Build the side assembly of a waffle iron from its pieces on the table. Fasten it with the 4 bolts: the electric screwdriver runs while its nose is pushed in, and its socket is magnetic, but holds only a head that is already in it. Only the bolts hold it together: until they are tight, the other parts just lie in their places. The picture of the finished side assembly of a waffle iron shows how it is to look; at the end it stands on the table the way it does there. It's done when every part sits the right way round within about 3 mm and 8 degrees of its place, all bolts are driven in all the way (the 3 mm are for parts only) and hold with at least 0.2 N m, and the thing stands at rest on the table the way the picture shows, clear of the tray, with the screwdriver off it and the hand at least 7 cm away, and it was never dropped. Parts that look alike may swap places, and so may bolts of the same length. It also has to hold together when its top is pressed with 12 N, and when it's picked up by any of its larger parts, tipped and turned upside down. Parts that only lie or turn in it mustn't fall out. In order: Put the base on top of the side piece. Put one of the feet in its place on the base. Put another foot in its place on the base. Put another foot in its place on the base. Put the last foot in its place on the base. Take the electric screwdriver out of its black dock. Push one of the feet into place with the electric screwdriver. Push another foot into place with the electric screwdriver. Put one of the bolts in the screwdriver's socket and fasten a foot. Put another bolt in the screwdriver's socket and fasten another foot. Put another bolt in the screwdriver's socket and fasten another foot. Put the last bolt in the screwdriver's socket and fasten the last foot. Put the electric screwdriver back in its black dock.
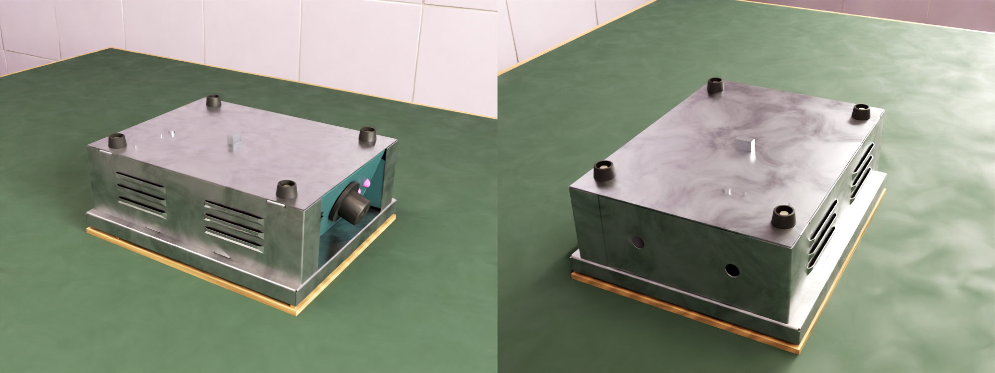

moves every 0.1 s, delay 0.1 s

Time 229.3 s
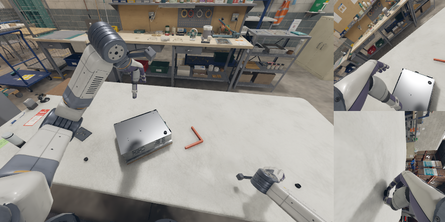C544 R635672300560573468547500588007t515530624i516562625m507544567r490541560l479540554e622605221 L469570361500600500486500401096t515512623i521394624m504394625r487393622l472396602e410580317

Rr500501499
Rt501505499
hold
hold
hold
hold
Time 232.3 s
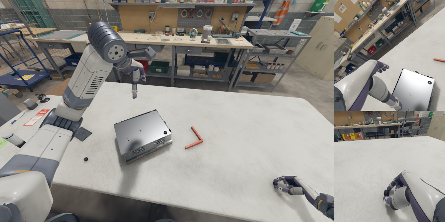C544 R637671298444577530547500588007t515531624i515562625m507544567r490542559l478541553e638571215 L469570361500600500486500401096t515512623i521394624m504394625r487393622l472396602e410580317

hold
R500500500500500500500
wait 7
R500501500
R500502500
R500503500
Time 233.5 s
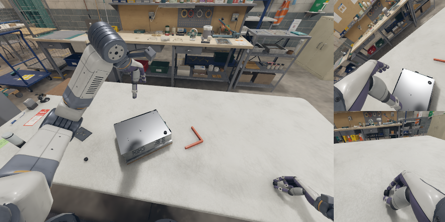C544 R637671298444577530547500588007t515531624i515562625m507544567r490542559l478541553e638571215 L469570361500600500486500401096t515512623i521394624m504394625r487393622l472396602e410580317

R500503500
R500504500
R500500500
hold
hold
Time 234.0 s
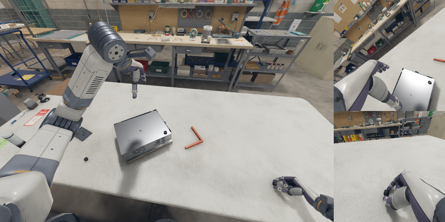C544 R637672298444577530547500588007t515531624i515562625m507544567r490542559l478541553e638572215 L469570361500600500486500401096t515512623i521394624m504394625r487393622l472396602e410580317

hold
hold
hold
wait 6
Rt500502500i500498500
Rt500499500i500501500
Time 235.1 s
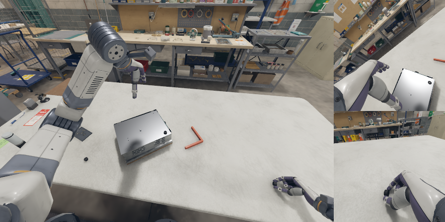C544 R637671298444577530547500588007t515531624i515562625m507544567r490542559l478541553e638572215 L469570361500600500486500401096t515512623i521394624m504394625r487393622l472396602e410580317

Rt500497500i500502500
Rt500495500i500504500
hold
hold
hold
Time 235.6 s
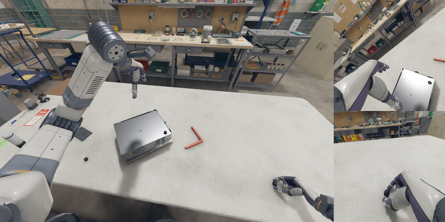C544 R637671298444577530547500588014t515526624i515567626m507544566r490542559l478541553e638572215 L469570361500600500486500401096t515512623i521394624m504394625r487393622l472396602e410580317

hold
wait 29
R500500501499500498500
R498499501497500493500
R497497502494500487500
R495497503491500482500m500500501r500500501l500500501
